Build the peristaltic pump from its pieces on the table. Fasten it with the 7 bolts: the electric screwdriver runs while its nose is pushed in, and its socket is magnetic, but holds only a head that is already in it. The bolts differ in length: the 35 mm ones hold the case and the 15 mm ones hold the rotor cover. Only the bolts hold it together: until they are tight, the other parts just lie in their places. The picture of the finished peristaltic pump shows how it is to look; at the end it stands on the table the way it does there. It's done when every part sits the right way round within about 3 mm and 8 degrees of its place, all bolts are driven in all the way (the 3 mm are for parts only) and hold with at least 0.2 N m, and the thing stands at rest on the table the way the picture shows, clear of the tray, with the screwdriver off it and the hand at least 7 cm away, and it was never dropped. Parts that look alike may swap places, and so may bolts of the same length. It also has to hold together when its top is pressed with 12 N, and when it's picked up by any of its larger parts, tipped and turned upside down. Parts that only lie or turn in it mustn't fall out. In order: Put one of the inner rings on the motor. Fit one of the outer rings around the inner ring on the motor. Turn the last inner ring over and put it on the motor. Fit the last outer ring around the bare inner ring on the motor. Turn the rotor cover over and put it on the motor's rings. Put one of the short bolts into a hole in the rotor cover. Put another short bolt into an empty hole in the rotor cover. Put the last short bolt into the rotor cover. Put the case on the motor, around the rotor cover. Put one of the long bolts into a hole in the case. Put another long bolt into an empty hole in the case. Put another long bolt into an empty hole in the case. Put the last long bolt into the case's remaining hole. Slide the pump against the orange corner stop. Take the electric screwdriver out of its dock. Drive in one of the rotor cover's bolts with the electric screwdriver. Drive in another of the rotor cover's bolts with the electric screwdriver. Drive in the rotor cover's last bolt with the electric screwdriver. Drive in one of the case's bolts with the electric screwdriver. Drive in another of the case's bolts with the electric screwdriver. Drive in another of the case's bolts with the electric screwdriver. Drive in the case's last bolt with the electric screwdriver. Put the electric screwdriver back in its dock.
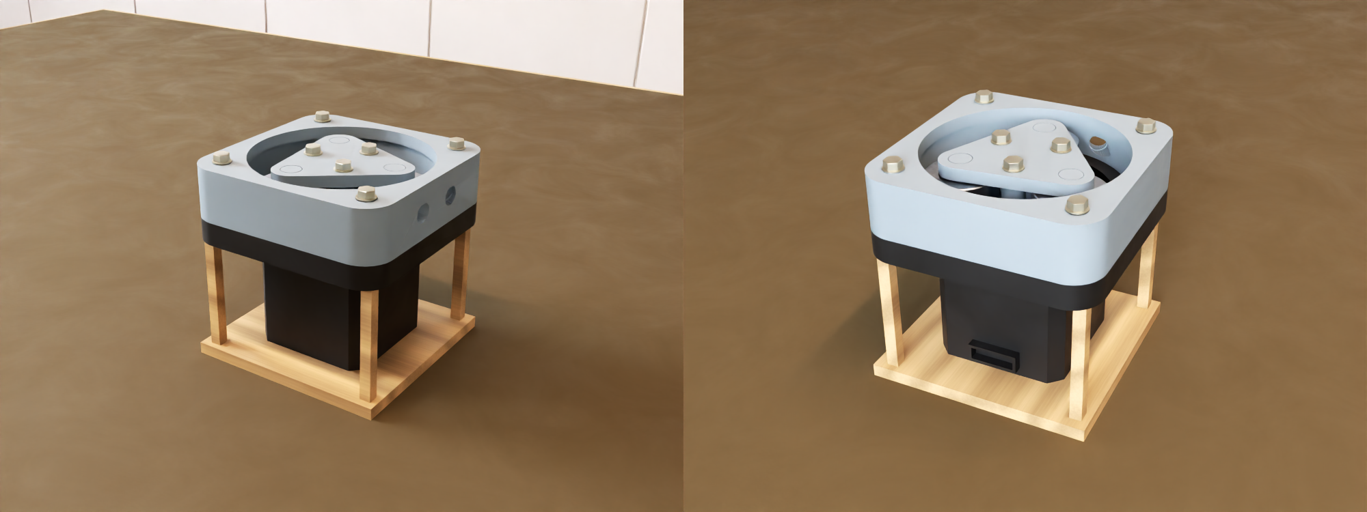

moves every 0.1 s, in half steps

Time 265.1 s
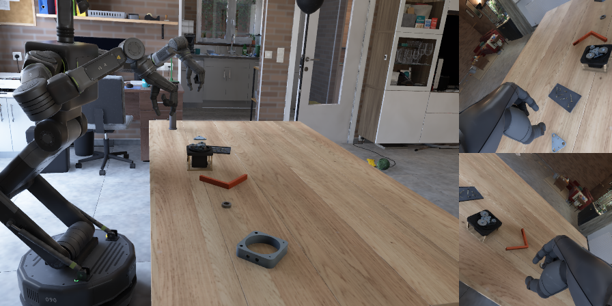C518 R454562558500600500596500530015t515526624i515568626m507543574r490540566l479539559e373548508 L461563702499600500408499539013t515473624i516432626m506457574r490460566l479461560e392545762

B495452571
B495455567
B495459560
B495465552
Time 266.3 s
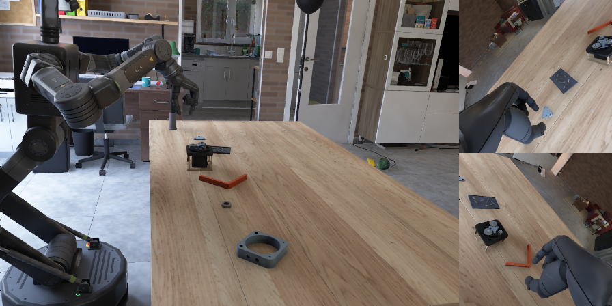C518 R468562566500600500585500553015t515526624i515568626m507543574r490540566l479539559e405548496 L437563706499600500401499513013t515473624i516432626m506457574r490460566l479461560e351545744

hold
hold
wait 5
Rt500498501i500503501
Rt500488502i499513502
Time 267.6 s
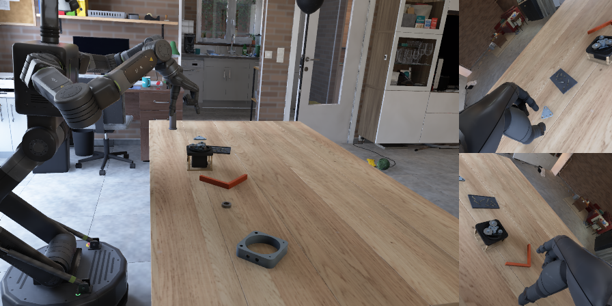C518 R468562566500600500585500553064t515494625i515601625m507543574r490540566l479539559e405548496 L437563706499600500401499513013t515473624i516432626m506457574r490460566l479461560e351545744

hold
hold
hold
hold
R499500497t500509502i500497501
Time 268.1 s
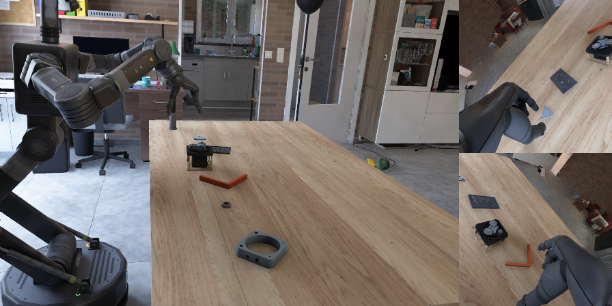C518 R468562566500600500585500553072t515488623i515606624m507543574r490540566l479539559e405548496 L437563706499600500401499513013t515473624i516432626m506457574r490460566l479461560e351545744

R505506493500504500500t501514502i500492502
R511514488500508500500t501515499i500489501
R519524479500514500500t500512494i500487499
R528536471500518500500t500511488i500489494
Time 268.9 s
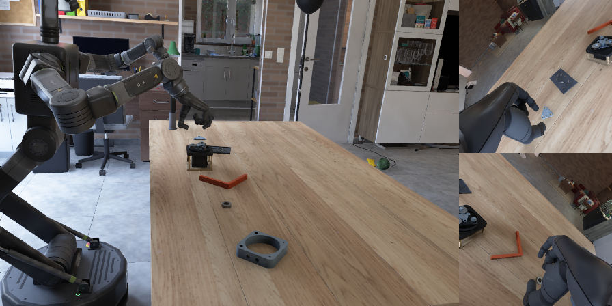C518 R480578554499600501595501530028t516518607i516577608m507543574r490540566l479539559e402552494 L437563706499600500401499513013t515473624i516432626m506457574r490460566l479461560e351545744

R553570449498534499500t500502499i499502500
R553570449500534500500t500505499i500499499m500500499r500500499l500500499
R554570450500534500500t501507499i501495498m500500497r500500497l501500497
R556570447499536497500t501509498i501491497
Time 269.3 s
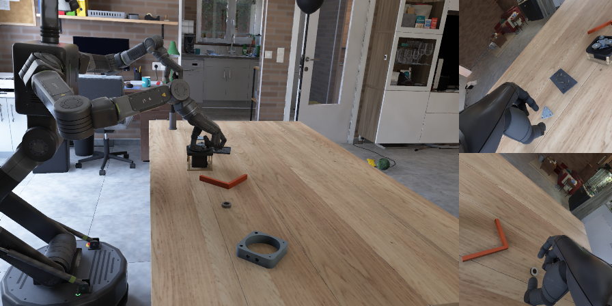C518 R490591545499600501600501509024t516521606i516576608m507543573r490540566l478539559e403557497 L438563706499600500401499513013t515473624i516432626m506457574r490460566l479461560e351545744

R556570447499536497500t501508498i501492497m500500497r500500497l501501497
R554570447498534499500t500494501i500503501m500500503r500500502l500500502
R546566454498532499500r500500502l500500502
R538564459499530497500i499505502e518518527
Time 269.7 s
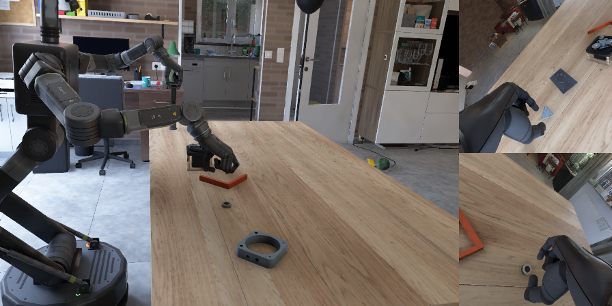C518 R502607532499600500598501481021t517522606i517573607m507543573r490540565l479539558e406563502 L438563706499600500401499513013t515473624i516432626m506457574r490460566l479461560e351545744

R529562464499524497500r500500501l500500501
R521556470499516497500r500500501l500500501
R510550482500510500500
R504542491500506500500
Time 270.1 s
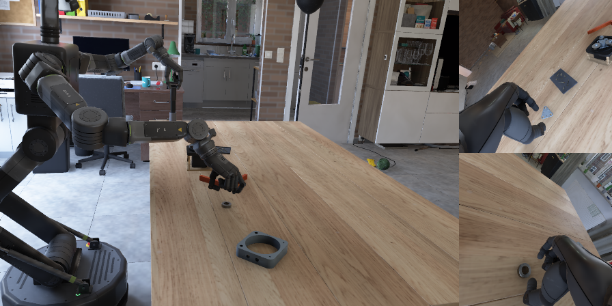C518 R507620525499600501595501469025t517519606i516574607m507543574r490540566l479539559e409566506 L438563706499600500401499513013t515473624i516432626m506457574r490460566l479461560e351545744

R501528496
R498516499
R497506501
hold
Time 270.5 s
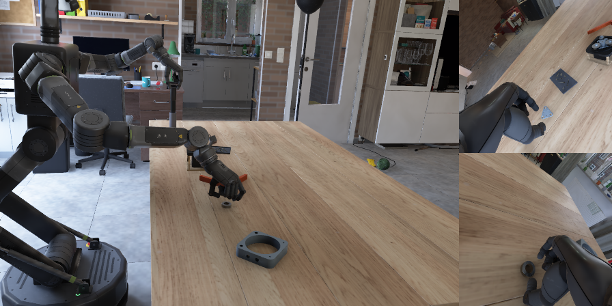C518 R507625525500600501595501468025t517519606i516574607m507543574r490540566l479539559e409568508 L438563706499600500401499513013t515473624i516432626m506457574r490460566l479461560e351545744

hold
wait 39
R500500500
R500502500
R501504503
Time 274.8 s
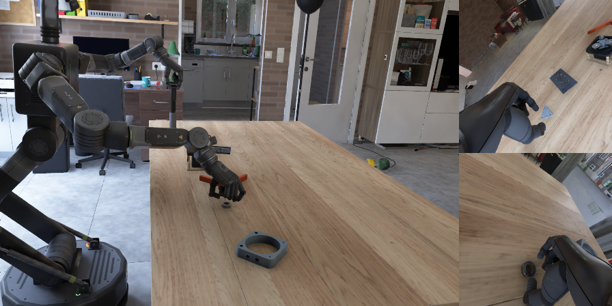C518 R507625525500600500595501468025t517519606i516574607m507543574r490540566l479539559e409568508 L438563706499600500401499513013t515473624i516432626m506457574r490460566l479461560e351545744

R501506503
R499508504
R501508503
R499508502
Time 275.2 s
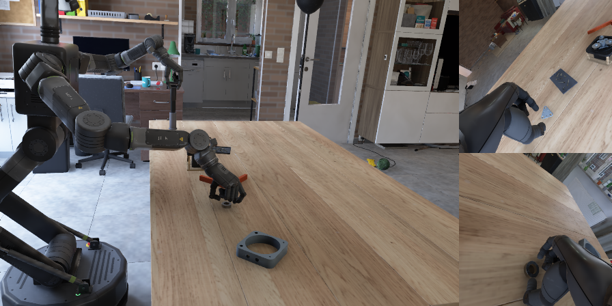C518 R508627526500600500595500468025t517519606i516574607m507543574r490540566l479539559e409569509 L438563706499600500401499513013t515473624i516432626m506457574r490460566l479461560e351545744

R499508502
R497508501
R498508499
R498506499
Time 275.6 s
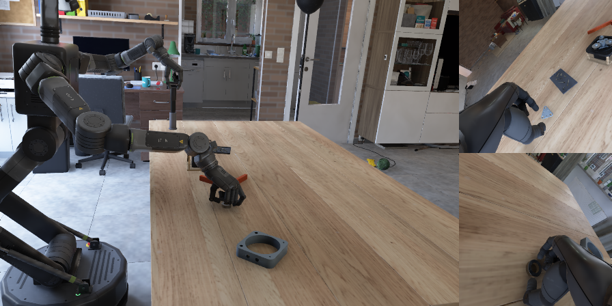C518 R508630526500600500595501468025t517519606i516574607m507543574r490540566l479539559e409570510 L438563706499600500401499513013t515473624i516432626m506457574r490460566l479461560e351545744

R498504499
R498502499
R497502501
R499502502
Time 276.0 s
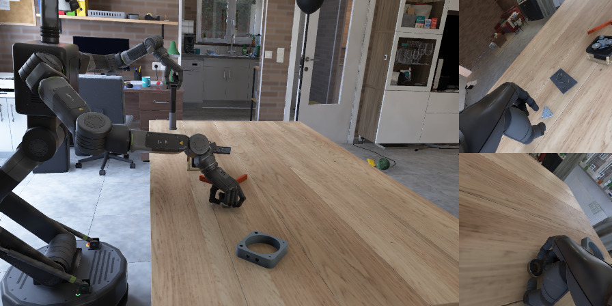C518 R507631526500600501595500468025t517519606i516574607m507543574r490540566l479539559e409571510 L438563706499600500401499513013t515473624i516432626m506457574r490460566l479461560e351545744

R500502500
R498502499
hold
R496502499
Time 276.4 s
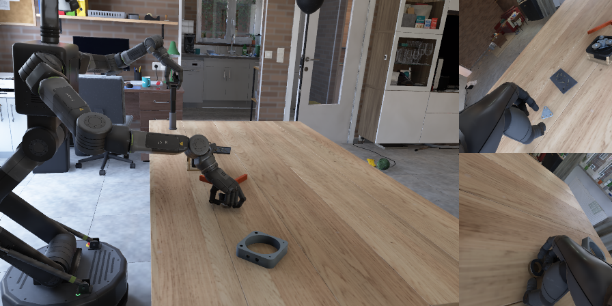C518 R508631526500600501595500468025t517519606i516574607m507543574r490540566l479539559e409571510 L437563706499600500401499513013t515473624i516432626m506457574r490460566l479461560e351545744

Ri500500501
R498498499
Ri500500501
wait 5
R497498501t500502500i500498501
Rt500507500i500495500
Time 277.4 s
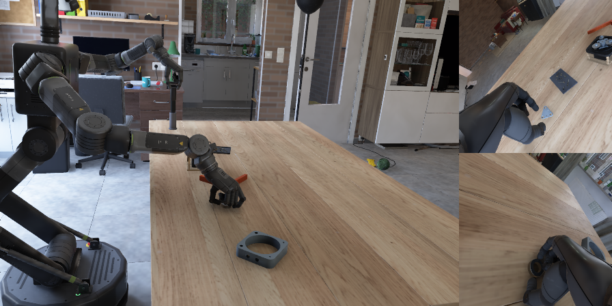C518 R508631526500600500595500468024t517519606i516574608m507543574r490540566l479539559e409571510 L438563706499600500401499513013t515473624i516432626m506457574r490460566l479461560e351545744

Rt501510500
Ri501495500
Rt500498500i500498500
Ri500497499m500500499
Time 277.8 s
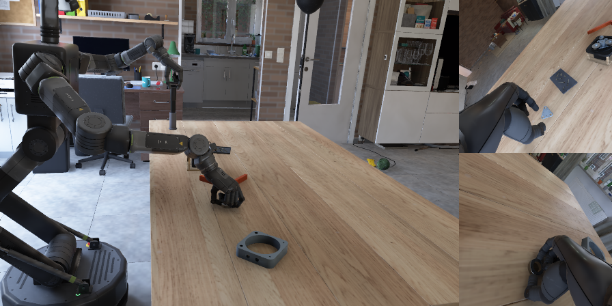C518 R507631526500600500595500468017t517525607i517570608m507543574r490540566l479539559e409571510 L437563706499600500401499513013t515473624i516432626m506457574r490460566l479461560e351545744

Rt500500498i501495498m500500497r500501498l500500498
Rt500504498i501495498r500500497l501500497
Rm500500497r500500497
Rt500506499i501494499m500500497r500500497l501501497
